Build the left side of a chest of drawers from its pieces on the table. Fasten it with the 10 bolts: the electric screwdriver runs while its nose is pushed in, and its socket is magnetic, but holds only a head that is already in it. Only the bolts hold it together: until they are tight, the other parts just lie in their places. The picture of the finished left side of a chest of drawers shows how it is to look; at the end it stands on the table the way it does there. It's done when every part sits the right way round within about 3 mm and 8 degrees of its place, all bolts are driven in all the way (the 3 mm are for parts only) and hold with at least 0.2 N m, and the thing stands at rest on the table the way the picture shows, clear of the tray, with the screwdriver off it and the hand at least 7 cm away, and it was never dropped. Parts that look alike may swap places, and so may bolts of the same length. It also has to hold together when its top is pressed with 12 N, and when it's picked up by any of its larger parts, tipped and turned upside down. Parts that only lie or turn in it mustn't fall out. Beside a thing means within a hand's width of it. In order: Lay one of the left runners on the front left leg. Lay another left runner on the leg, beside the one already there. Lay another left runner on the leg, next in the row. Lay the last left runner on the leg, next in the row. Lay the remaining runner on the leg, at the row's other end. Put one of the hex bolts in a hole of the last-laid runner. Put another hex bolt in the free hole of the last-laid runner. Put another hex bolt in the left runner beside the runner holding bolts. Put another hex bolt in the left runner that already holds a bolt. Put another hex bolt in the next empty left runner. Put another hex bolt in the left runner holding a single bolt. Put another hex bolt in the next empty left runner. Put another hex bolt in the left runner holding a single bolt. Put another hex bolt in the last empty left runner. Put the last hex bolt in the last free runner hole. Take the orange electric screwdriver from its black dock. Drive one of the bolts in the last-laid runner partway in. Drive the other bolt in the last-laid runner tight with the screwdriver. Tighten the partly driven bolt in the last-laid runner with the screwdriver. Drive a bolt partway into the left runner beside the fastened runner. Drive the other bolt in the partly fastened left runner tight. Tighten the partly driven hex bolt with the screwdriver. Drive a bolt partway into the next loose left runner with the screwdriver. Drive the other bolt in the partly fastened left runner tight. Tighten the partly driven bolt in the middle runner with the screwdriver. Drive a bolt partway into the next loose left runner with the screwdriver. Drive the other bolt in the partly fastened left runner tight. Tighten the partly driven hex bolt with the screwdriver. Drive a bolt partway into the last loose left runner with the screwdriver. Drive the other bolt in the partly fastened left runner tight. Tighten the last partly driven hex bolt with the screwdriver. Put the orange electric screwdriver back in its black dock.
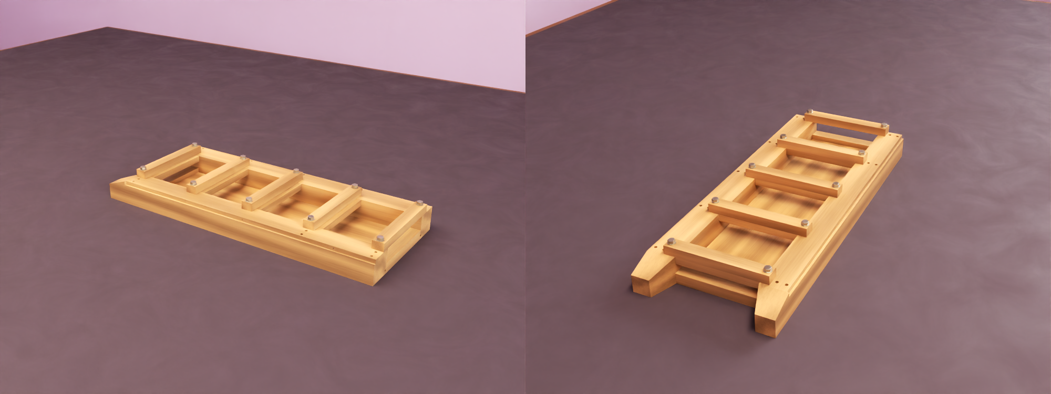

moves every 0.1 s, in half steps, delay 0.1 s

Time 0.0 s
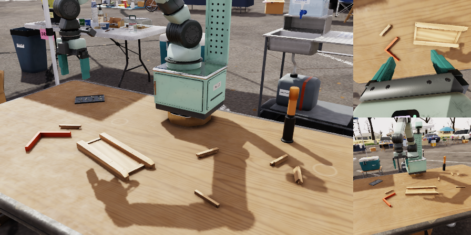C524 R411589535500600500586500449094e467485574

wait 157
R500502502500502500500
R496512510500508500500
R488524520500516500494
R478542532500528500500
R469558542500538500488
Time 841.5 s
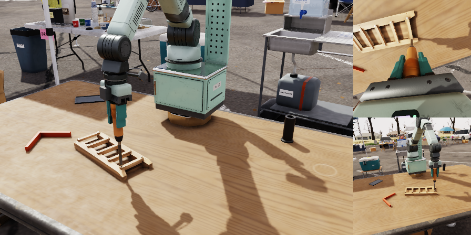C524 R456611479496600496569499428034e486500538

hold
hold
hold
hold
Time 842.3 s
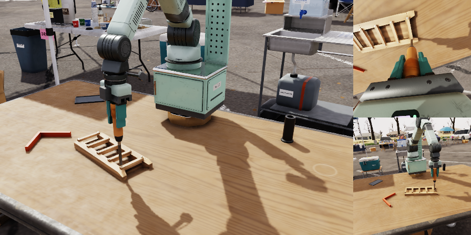C524 R456611479496600496569499428034e486500538

R500500498
hold
hold
R502500500
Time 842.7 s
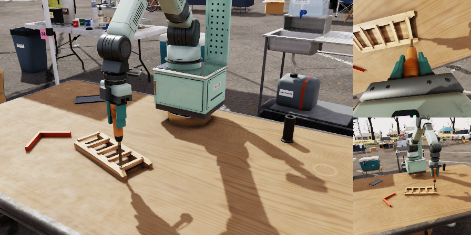C524 R456611479496600496569500428034e486500538

R502502502
R500500502
R496500504
R496500502
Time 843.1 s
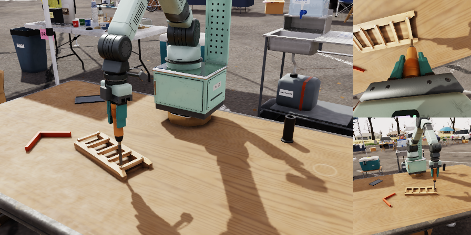C524 R456611479496600495569499428034e486499538

R496500500
R496502498
R498502496
R500500496
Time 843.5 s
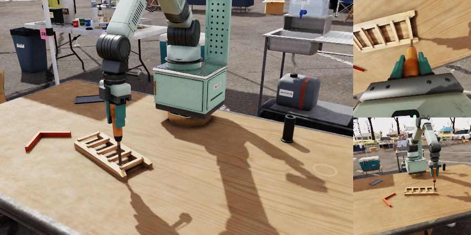C524 R455611479496600496569499428034e486500538

R502500496
R504500498
R506502500
R504500502
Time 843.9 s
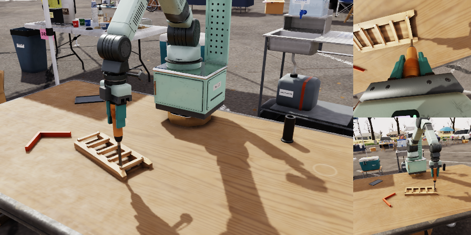C524 R456611479496600496569500428034e486500538

R500500504
R498500504
R496500504
R496500502
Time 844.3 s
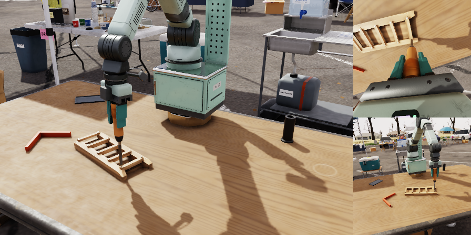C524 R456611479496600495569499428034e486499538

R498502500
R500502498
R500500498
hold
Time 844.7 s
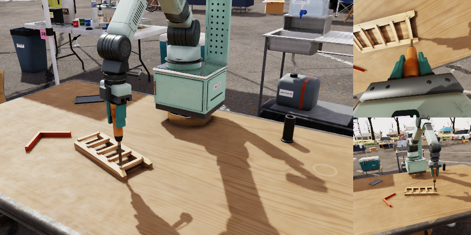C524 R456611479496600496569499428034e486500538

hold
hold
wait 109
R500498500
R500494500
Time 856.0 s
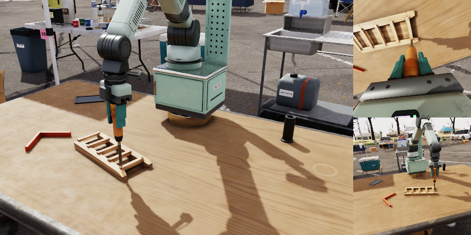C524 R456611479496600496569500428034e486500538

R500492498
R500492498
R500494500
hold
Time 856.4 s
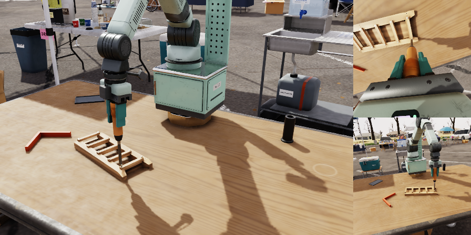C524 R456610479496600496569500428034e487499538

hold
hold
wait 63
R498496496
R492496492
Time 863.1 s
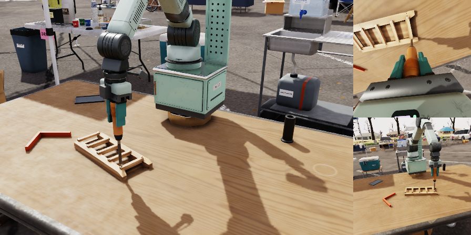C524 R456610479496600496569500428034e487499539

R488494490
R490496490
R494496492
hold
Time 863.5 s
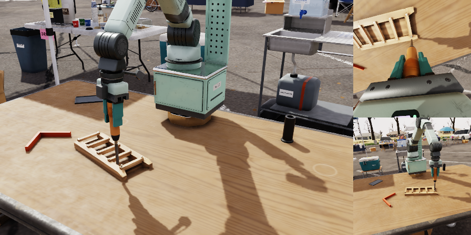C524 R454609477496600495569500428034e486500538

R498498500
hold
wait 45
R506500504
R512502510
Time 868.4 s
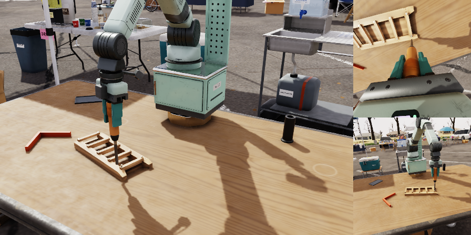C524 R454609477496600495569500428034e485501538

R514504512
R512504510
R508502506
hold
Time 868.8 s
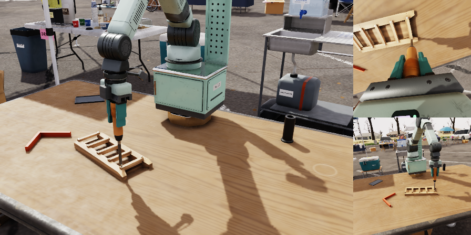C524 R456610479496600496569500428034e487499538

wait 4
Re492500502
hold
R500500500
R500502498
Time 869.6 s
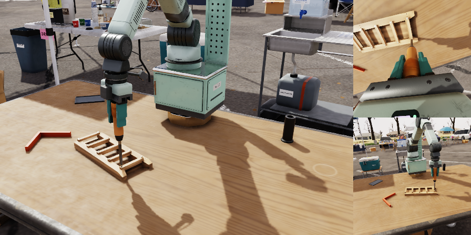C524 R456610479496600496569500428034e486499539

R500504500
R500502500
R500502500
hold
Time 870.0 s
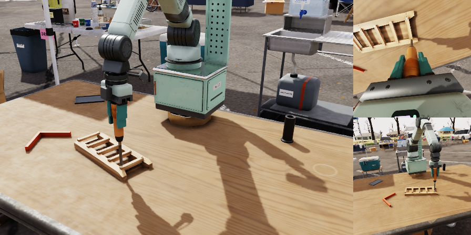C524 R456611479496600495569500428034e486500538

hold
hold
hold
hold
